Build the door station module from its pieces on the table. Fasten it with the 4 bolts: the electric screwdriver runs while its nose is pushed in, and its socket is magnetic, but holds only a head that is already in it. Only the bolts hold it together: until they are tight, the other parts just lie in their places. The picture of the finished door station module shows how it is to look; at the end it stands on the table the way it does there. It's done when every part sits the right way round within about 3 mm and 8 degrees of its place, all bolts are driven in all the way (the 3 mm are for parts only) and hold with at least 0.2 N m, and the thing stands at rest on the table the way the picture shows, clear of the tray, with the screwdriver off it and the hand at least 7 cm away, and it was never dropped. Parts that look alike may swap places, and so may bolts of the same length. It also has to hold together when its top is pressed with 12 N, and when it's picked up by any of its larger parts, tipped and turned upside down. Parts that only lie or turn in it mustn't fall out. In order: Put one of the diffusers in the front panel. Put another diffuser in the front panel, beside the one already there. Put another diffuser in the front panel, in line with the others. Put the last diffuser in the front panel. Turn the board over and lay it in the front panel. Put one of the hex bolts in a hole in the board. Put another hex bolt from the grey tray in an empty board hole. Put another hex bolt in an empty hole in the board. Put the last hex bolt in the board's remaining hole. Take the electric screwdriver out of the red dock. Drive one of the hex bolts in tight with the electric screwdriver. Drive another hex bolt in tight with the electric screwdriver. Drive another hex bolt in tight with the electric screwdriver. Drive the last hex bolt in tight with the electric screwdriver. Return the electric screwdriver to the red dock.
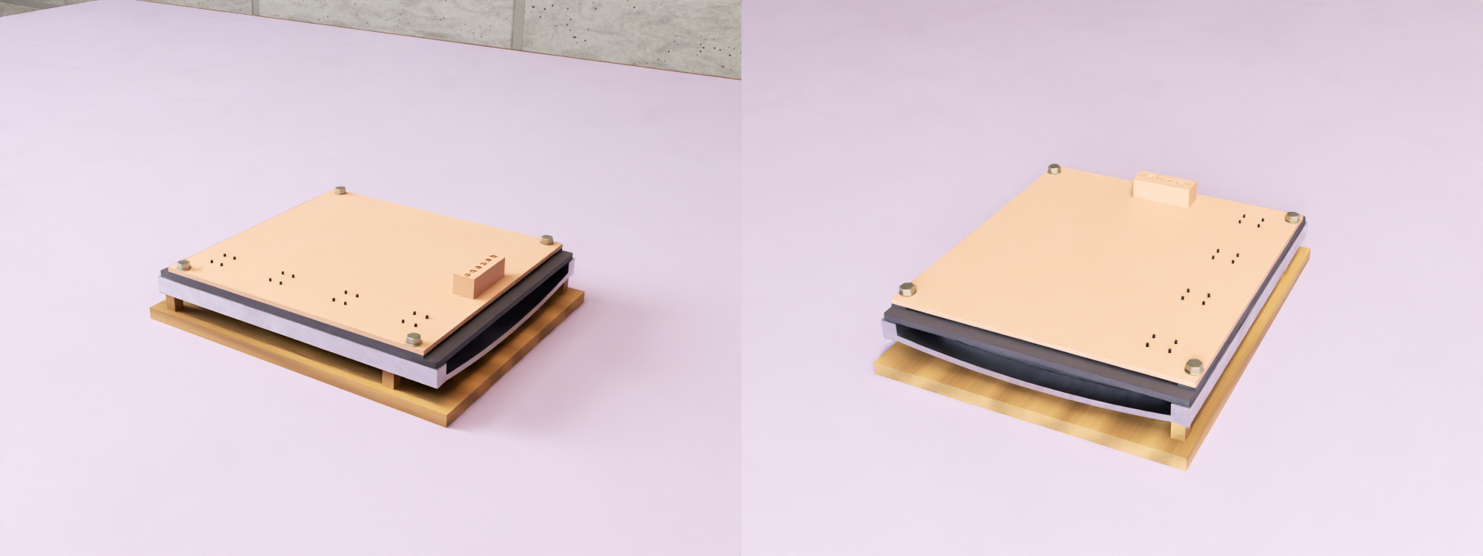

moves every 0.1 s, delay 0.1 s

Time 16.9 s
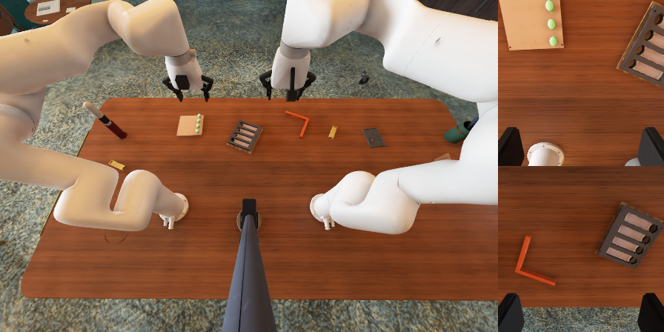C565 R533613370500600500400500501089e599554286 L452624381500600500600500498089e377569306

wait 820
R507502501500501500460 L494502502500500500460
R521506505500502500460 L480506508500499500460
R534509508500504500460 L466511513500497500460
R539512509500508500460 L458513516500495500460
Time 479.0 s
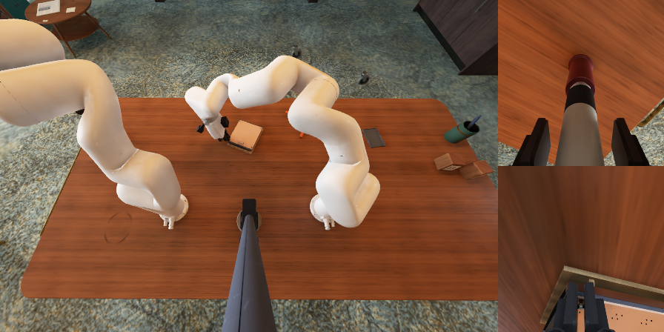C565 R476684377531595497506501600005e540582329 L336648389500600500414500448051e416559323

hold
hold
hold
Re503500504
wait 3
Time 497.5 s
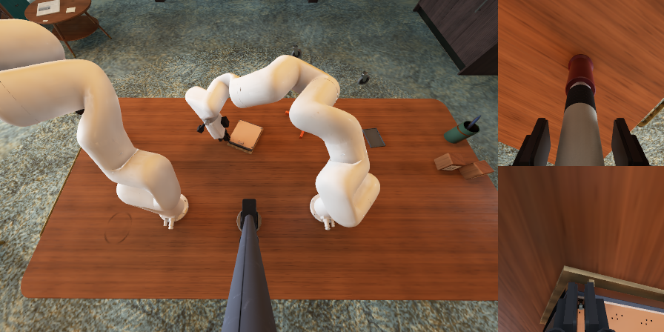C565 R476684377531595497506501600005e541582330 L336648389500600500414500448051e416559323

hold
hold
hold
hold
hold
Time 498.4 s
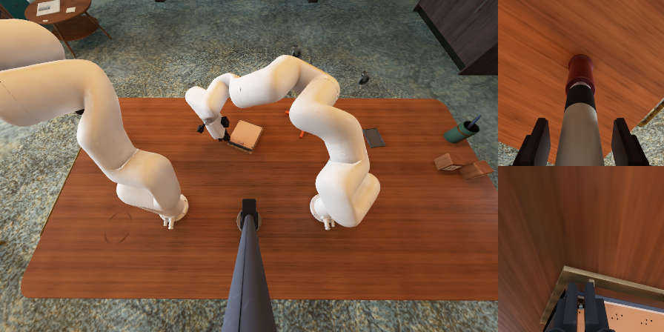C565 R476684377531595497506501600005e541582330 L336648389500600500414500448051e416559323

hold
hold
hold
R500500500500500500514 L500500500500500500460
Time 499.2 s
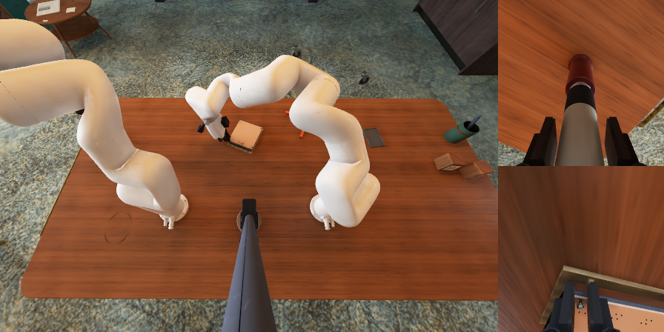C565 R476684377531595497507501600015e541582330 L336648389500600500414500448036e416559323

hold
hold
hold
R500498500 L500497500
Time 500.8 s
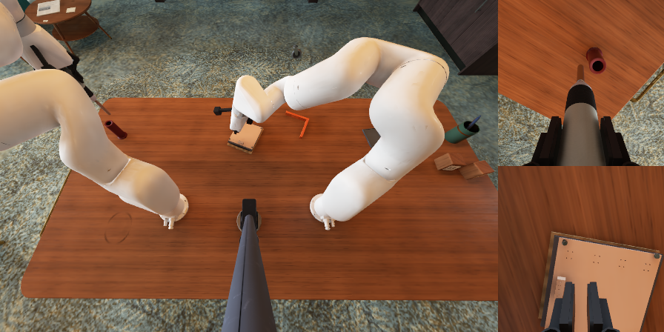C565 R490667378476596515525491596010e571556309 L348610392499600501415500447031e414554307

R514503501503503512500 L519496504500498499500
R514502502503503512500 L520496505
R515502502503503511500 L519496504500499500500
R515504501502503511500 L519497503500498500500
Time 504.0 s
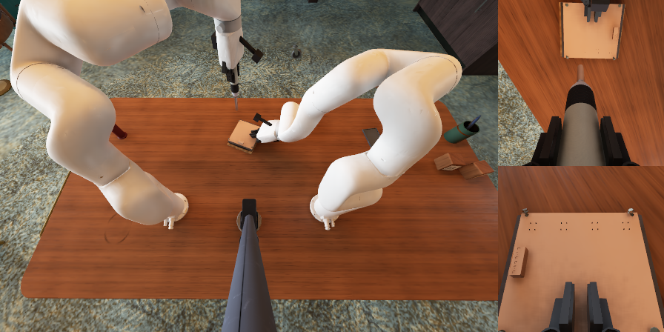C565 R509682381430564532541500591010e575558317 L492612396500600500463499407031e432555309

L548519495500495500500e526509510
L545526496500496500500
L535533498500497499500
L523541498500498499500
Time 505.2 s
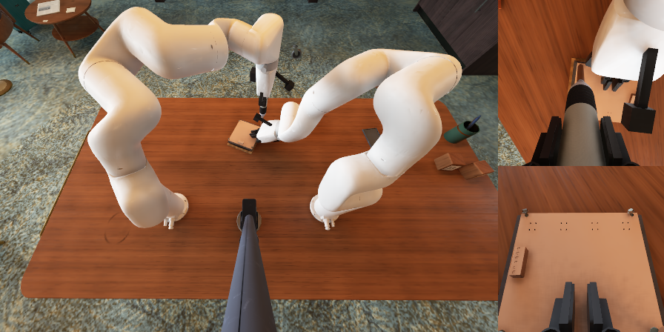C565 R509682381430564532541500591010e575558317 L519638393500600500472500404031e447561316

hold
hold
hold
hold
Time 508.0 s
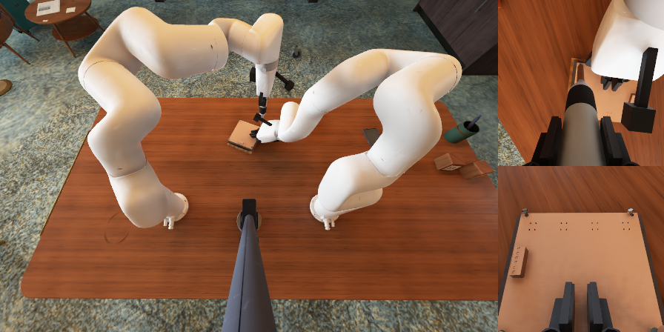C565 R509682381430564532541500591010e575558317 L519638393500600500472500404031e447561316

hold
hold
hold
hold
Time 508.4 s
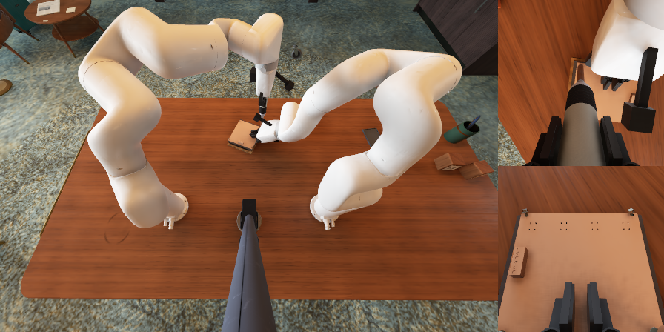C565 R509682381430564532541500591010e575558317 L519638393500600500472500404031e447561316

hold
hold
hold
hold
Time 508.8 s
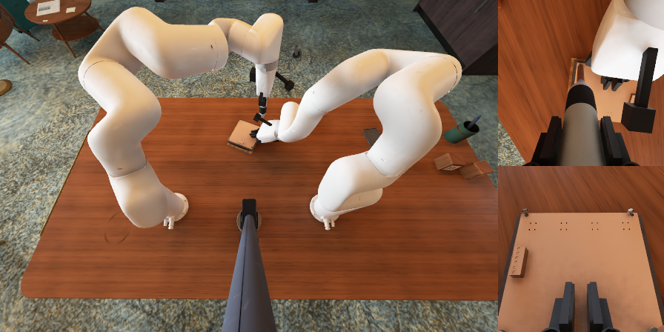C565 R509682381430564532541500591010e575558317 L519638393500600500472500404031e447561316

hold
hold
hold
hold
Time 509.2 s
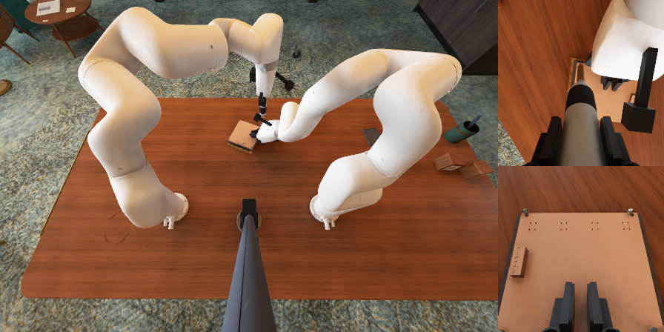C565 R509682381430564532541500591010e575558317 L519638393500600500472500404031e447561316

hold
hold
hold
hold
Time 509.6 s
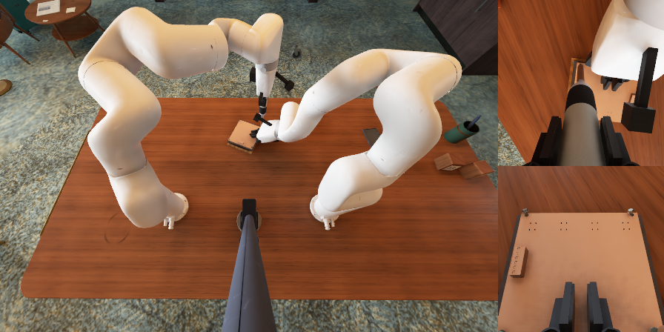C565 R509682381430564532541500591010e575558317 L519638393500600500472500404031e447561316

hold
hold
hold
hold
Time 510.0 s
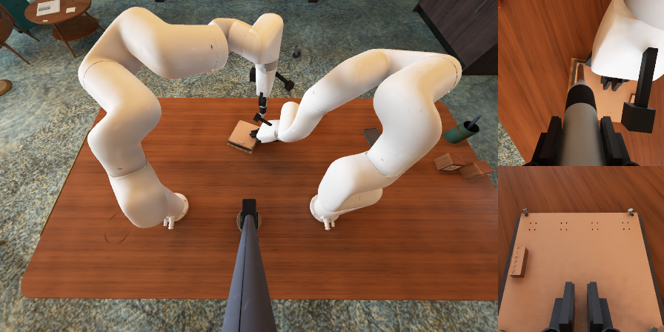C565 R509682381430564532541500591010e575558317 L519638393500600500472500404031e447561316

hold
hold
hold
hold
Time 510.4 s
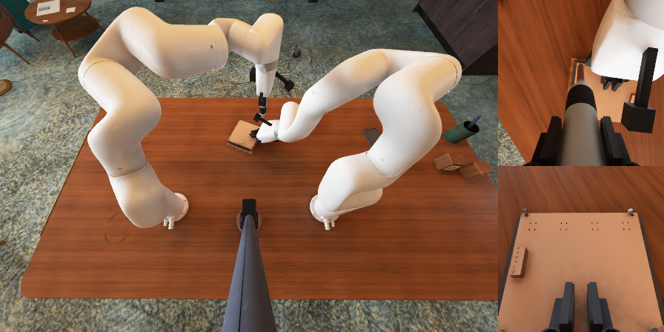C565 R509682381430564532541500591010e575558317 L519638393500600500472500404031e447561316

hold
hold
hold
hold
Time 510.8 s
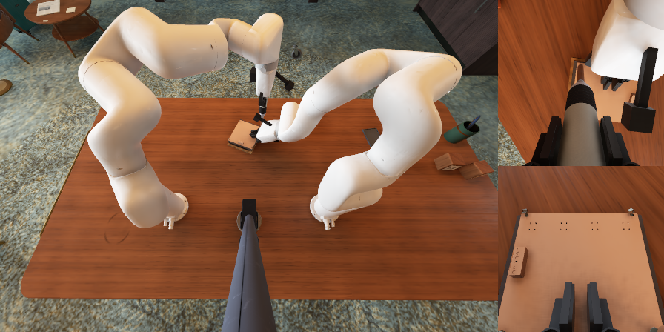C565 R509682381430564532541500591010e575558317 L519638393500600500472500404031e447561316

hold
hold
hold
hold
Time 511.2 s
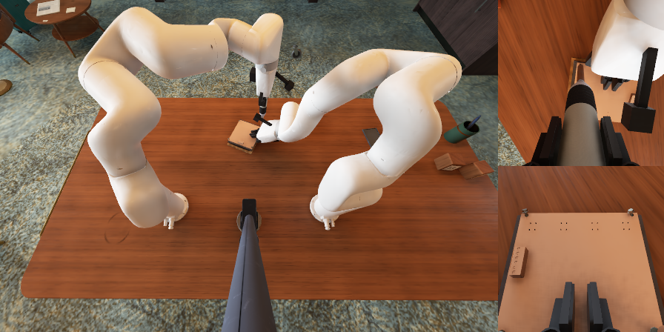C565 R509682381430564532541500591010e575558317 L519638393500600500472500404031e447561316

hold
hold
hold
hold
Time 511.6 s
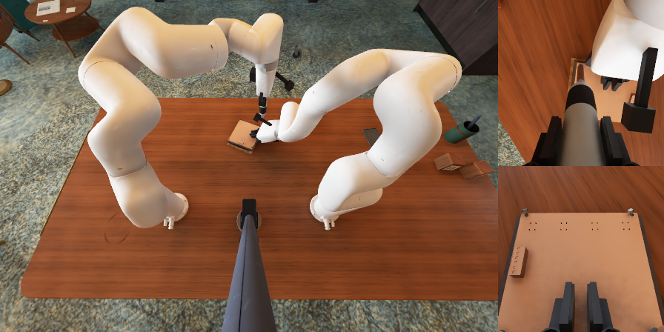C565 R509682381430564532541500591010e575558317 L519638393500600500472500404031e447561316

hold
hold
hold
hold
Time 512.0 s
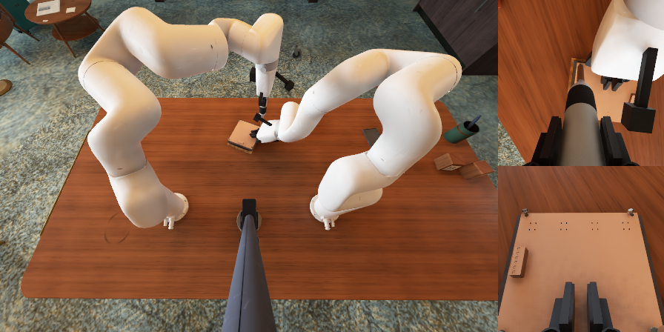C565 R509682381430564532541500591010e575558317 L519638393500600500472500404031e447561316

hold
hold
hold
hold
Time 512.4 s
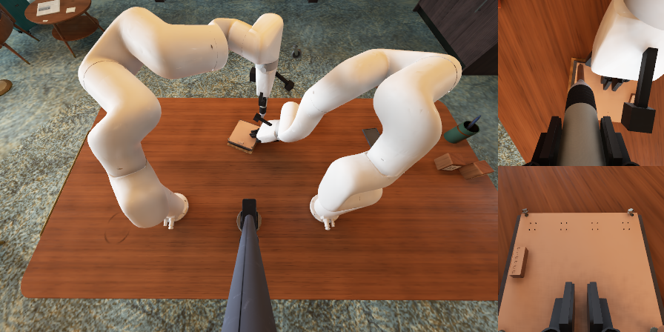C565 R509682381430564532541500591010e575558317 L519638393500600500472500404031e447561316

hold
hold
hold
hold
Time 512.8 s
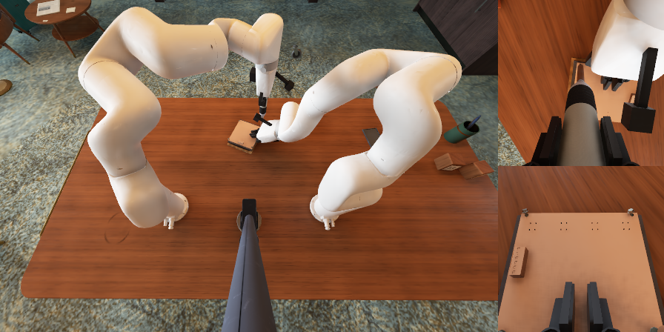C565 R509682381430564532541500591010e575558317 L519638393500600500472500404031e447561316

hold
hold
hold
hold
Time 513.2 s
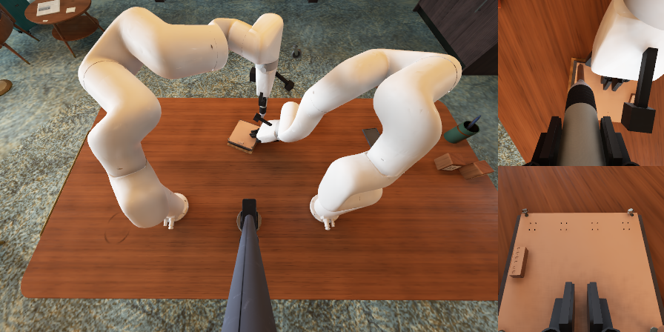C565 R509682381430564532541500591010e575558317 L519638393500600500472500404031e447561316

hold
hold
hold
hold
hold
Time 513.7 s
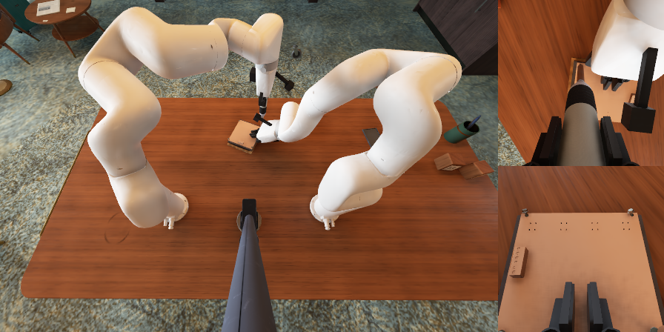C565 R509682381430564532541500591010e575558317 L519638393500600500472500404031e447561316

hold
hold
hold
hold
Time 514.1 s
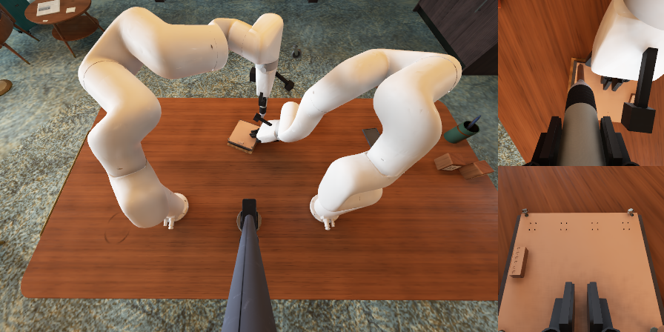C565 R509682381430564532541500591010e575558317 L519638393500600500472500404031e447561316

hold
hold
hold
hold
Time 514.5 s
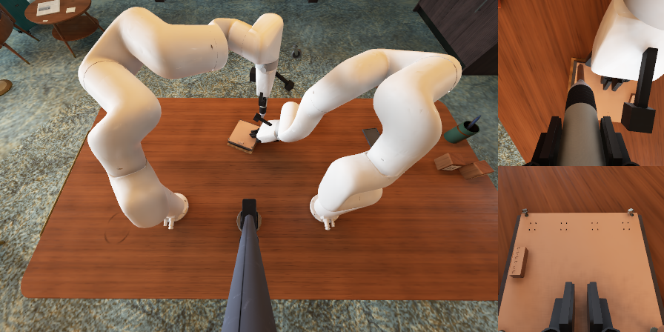C565 R509682381430564532541500591010e575558317 L519638393500600500472500404031e447561316

hold
hold
hold
hold
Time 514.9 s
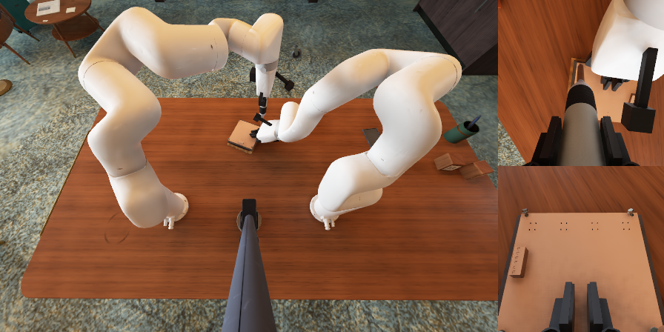C565 R509682381430564532541500591010e575558317 L519638393500600500472500404031e447561316

hold
hold
hold
hold
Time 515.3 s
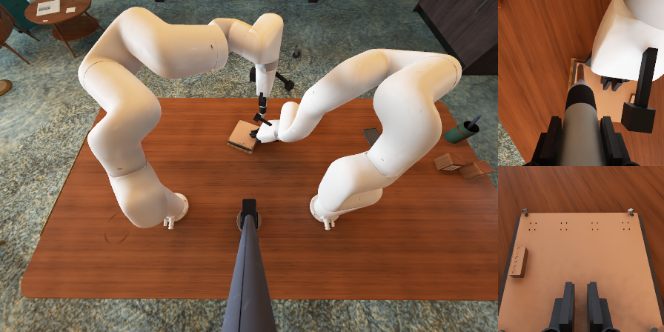C565 R509682381430564532541500591010e575558317 L519638393500600500472500404031e447561316

hold
hold
hold
hold
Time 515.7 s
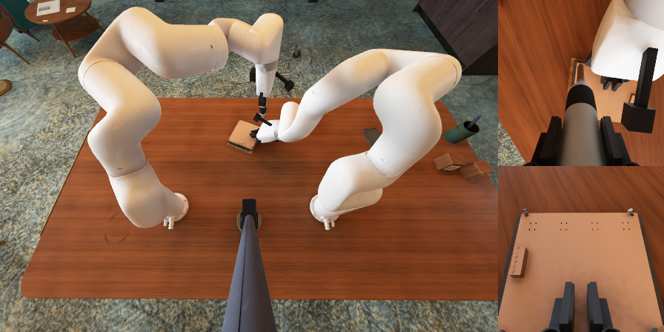C565 R509682381430564532541500591010e575558317 L519638393500600500472500404031e447561316

hold
hold
hold
hold
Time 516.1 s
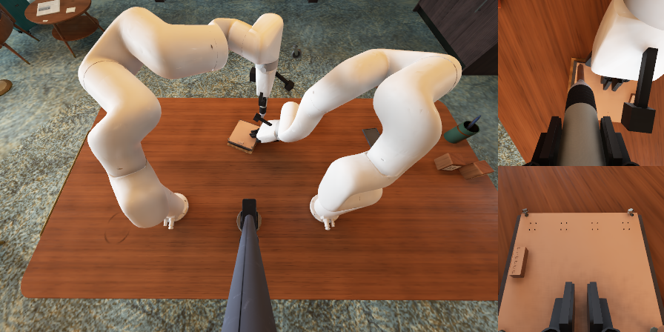C565 R509682381430564532541500591010e575558317 L519638393500600500472500404031e447561316

hold
hold
hold
hold
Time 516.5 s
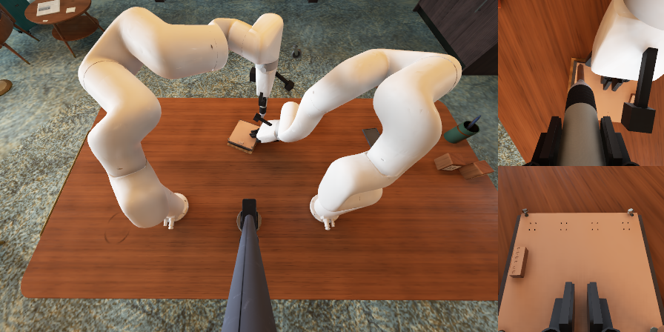C565 R509682381430564532541500591010e575558317 L519638393500600500472500404031e447561316

hold
hold
hold
hold
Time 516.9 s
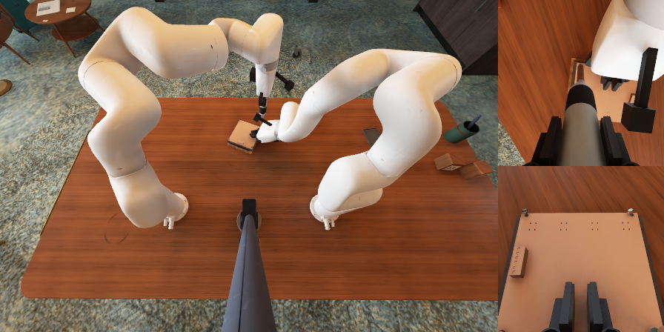C565 R509682381430564532541500591010e575558317 L519638393500600500472500404031e447561316

hold
hold
hold
hold
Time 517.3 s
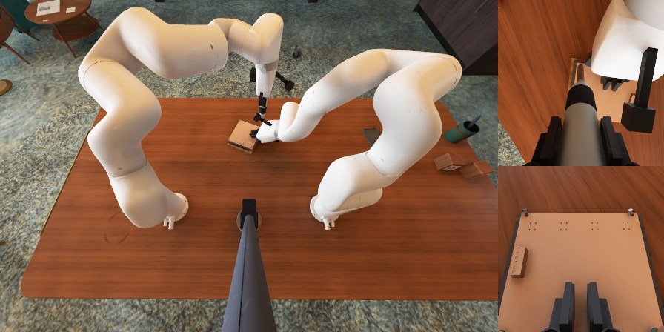C565 R509682381430564532541500591010e575558317 L519638393500600500472500404031e447561316

hold
hold
hold
hold
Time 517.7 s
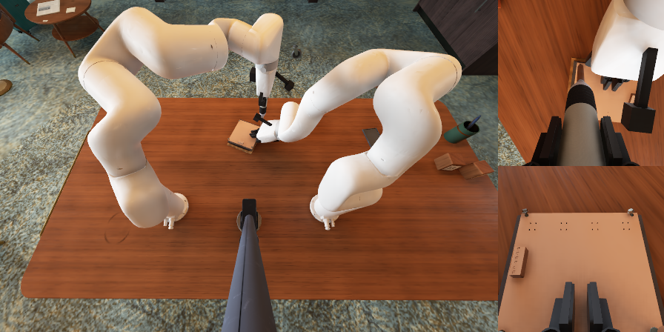C565 R509682381430564532541500591010e575558317 L519638393500600500472500404031e447561316

hold
hold
hold
hold
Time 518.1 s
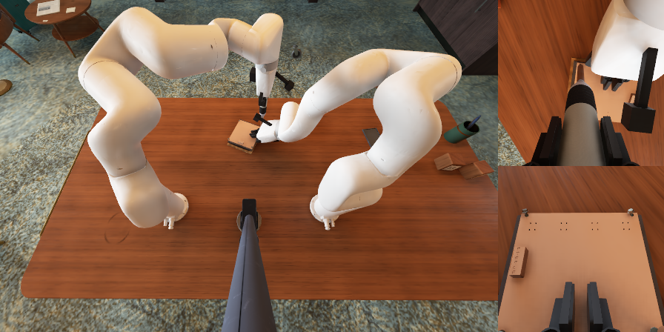C565 R509682381430564532541500591010e575558317 L519638393500600500472500404031e447561316

hold
hold
hold
hold
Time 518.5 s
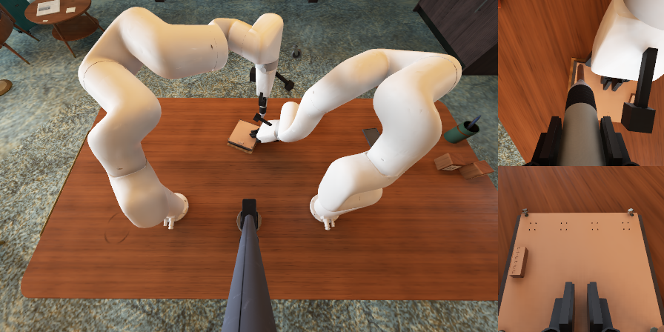C565 R509682381430564532541500591010e575558317 L519638393500600500472500404031e447561316

hold
hold
hold
hold
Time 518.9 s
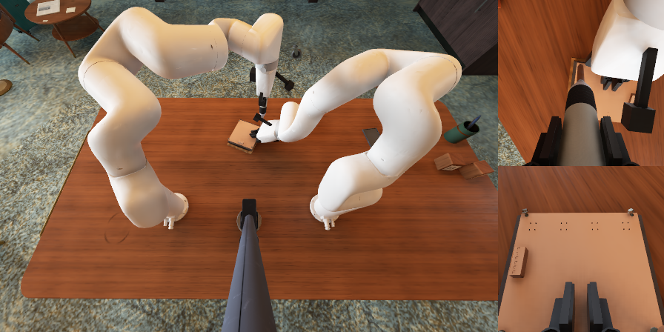C565 R509682381430564532541500591010e575558317 L519638393500600500472500404031e447561316

hold
hold
hold
hold
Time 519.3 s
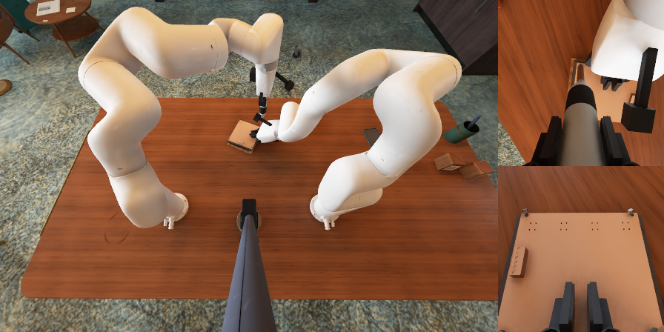C565 R509682381430564532541500591010e575558317 L519638393500600500472500404031e447561316

hold
hold
hold
hold
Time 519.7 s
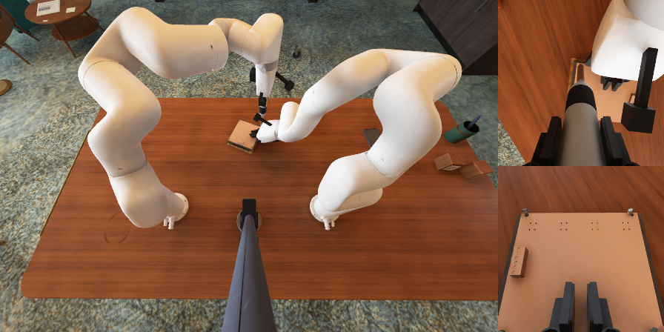C565 R509682381430564532541500591010e575558317 L519638393500600500472500404031e447561316

hold
hold
hold
hold
